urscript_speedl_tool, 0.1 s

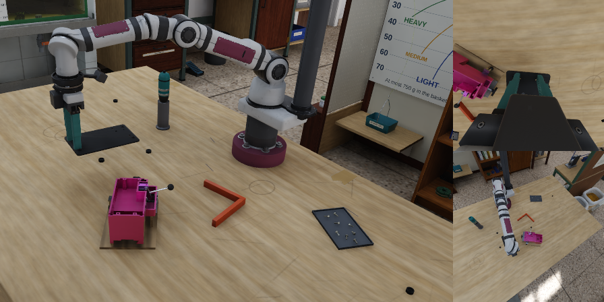R -329 555 981, 0 100 3, -59 -2 81, 37. Camera 699, 5 49 87, 100 -9 0

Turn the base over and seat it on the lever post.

speedl(in_tool([0.043, -0.201, -0.007, 0.02, -0.01, -0.86]), a=5)
rq_move(115)
